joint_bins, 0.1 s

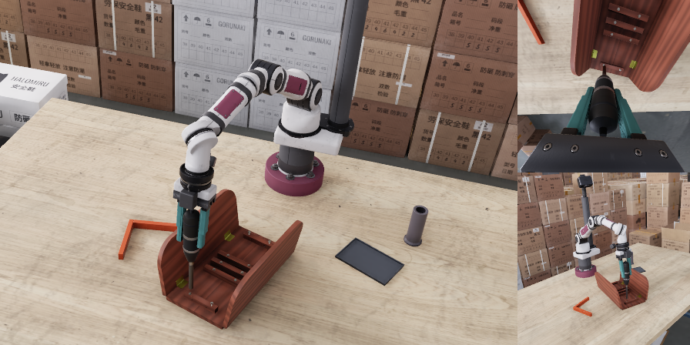R joints 13 52 46 -26 89 -31, 554 -126 200, 13 -2 -99, 14 99 0, 37. Camera 1606 226 1195, -79 -16 -59, -25 97 7

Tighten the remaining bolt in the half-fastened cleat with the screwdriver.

126 129 126 127 130 130 88
